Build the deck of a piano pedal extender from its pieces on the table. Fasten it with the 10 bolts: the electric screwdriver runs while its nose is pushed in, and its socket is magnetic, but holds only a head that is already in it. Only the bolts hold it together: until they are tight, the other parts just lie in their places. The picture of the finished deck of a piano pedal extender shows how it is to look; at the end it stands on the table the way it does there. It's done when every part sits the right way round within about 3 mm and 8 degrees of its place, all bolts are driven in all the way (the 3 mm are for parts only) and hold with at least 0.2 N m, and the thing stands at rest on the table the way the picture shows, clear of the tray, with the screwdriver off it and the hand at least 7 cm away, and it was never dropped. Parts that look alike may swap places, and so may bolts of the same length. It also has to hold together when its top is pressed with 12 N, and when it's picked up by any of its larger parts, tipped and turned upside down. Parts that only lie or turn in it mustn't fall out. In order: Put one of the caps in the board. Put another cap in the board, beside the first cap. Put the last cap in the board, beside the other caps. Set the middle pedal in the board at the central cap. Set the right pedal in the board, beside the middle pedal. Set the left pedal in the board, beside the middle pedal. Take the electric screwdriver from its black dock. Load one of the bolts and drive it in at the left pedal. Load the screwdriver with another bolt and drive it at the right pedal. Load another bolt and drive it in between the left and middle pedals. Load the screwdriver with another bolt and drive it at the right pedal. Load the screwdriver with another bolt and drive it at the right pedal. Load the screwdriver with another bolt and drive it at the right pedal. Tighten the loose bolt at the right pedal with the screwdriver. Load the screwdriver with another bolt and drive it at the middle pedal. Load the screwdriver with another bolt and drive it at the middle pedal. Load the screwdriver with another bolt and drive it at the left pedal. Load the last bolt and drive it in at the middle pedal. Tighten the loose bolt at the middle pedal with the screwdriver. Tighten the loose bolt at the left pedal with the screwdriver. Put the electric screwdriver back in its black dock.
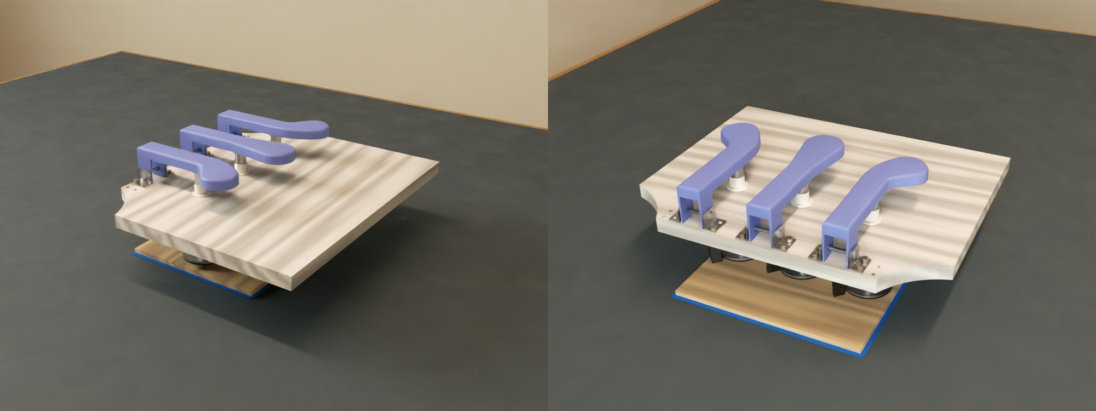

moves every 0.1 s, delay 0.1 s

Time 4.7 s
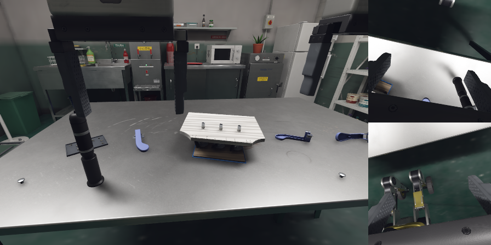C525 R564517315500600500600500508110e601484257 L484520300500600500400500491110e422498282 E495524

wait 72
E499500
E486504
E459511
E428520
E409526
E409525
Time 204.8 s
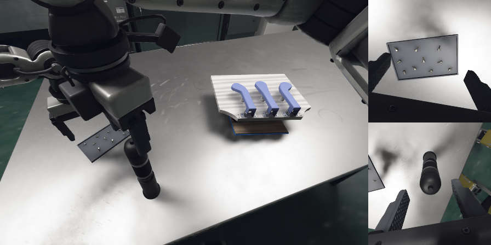C548 R479558290501600500573499432064e548511308 L435595326500600500413500451110e387525274 E496548

R500536500
R499536500
R499530500
R499523499
R500512499
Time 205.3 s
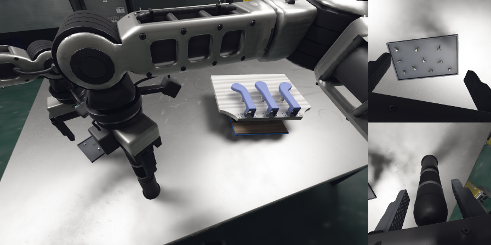C548 R479575290501600500573499432064e548521310 L435595326500600500413500451110e387525274 E496548

R500504500
hold
hold
R500500500500500500460
R500500500500500500460
R500500500500500500460
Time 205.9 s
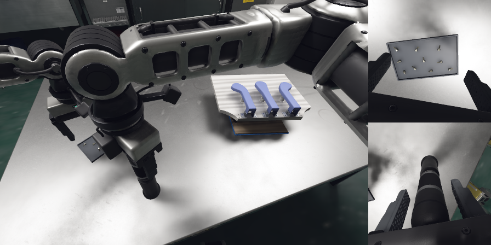C548 R478578290501600500573499432049e548522310 L435595326500600500413500451110e387525274 E496548

R500500500500500500490
R500500500500500500490
R500500500500500500490
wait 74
R500499500 L500500500500499500460
R500492499 L500501501500494500460
R500482499 L501501502500487500460
R500470500 L501502503500478499460
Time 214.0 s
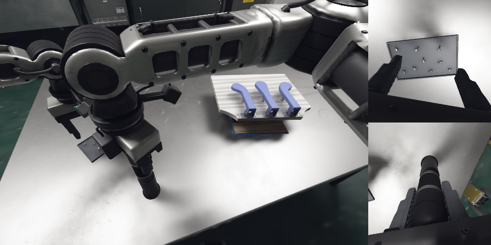C548 R479577290501600500573499432037e548522310 L435595326500600500414500448069e387525274 E496548

R500461500 L500503504500470499460
R500458500e500476495 L500504504500465500480
R500457499 L501505504500463500500
R501456500500499500500e501473493 L501505504500463500500e503500504
R501455502500498500500e503466490 L501504504500463500500
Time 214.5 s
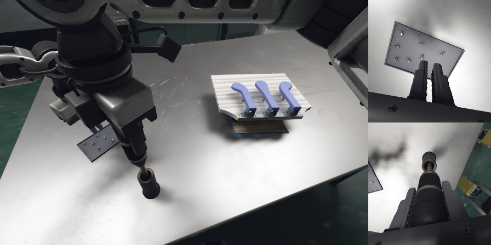C548 R479557290501600500573499432037e548511308 L435596328500600500454500411008e388526275 E496548

R504453506500497500500e507462487 L501504504500462500500
R506452511500495500500e509465486 L501505504500462500500
R508451516500493500500e509468485 L501505505500463500500
R509451520500491500500e509470484 L500505504500463499500
R511452524500489500500e508470481 L500505504500462499500
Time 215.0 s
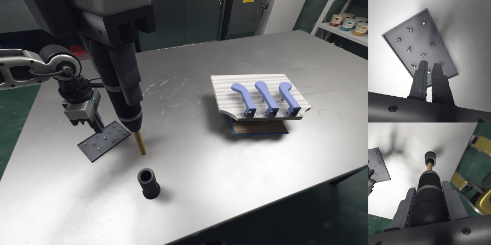C548 R481533294501600500578499438037e551494301 L436599330500600500521500402008e390527277 E496548

R513454527501487500500e507470479 L500505504500462500500
R515460532501485501500e505476481 L501505504500463500500
R517469536500483501500e503484487 L501504504500463500500
R518485537500483500500e504494495 L500504504500462500500
R518500536501483499500 L500504505500462500500
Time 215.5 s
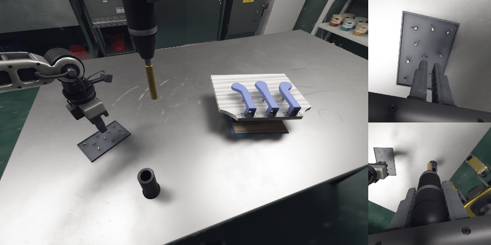C548 R488510310500600499591500459037e554481292 L436602333501600500578499438008e391528279 E496548

R518518535501483500500 L501505504500463500500
R517532533500484500500 L501505504500463500500
R515541529500485500500e515522515 L501505504499463500500
R512545525500487500500 L501504504499462499500
R511545521500489500500 L500504504500462500500
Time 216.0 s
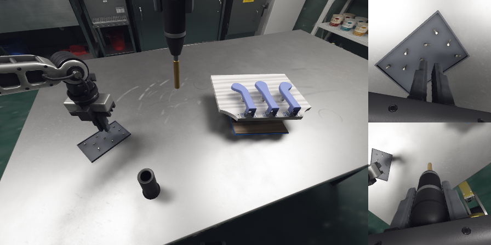C548 R497522328500600500599500488037e559488298 L436604335501600500600499502008e393530280 E496548

R510542518500491500500 L500504504500463500500e503499503
R508532514500493500500 L500505504500463500500
R505521509500495500500 L500504504500462500500
R502509504 L500504504499462500500
R501502501 L500504504499463500500
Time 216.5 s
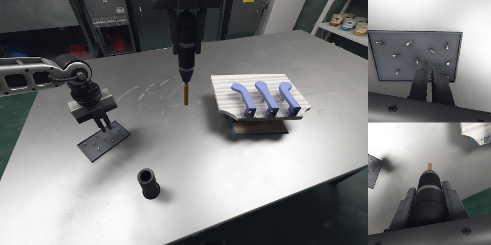C548 R502542337500600500600500504037e565499303 L436607337501600501575499566008e394530282 E496548

L500504504500463500500
L501505504500463500500
L501505504500464499500
L500504504500466499500
L500503502500473500500e503498502
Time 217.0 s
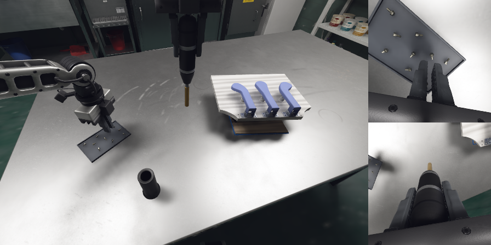C548 R502543337501600500600499504037e565500304 L437609339502600500517499599008e396532283 E496548

Re499497499 L500502501499482500500
L500501501500491500500e501499501
hold
hold
hold
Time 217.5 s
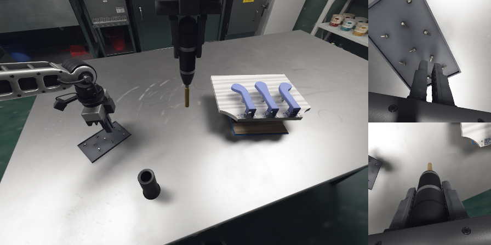C548 R502543337501600500600499504037e565499303 L437611340502600501487500599008e396533283 E496548

hold
hold
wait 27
L500504500
L500509500
L500510500
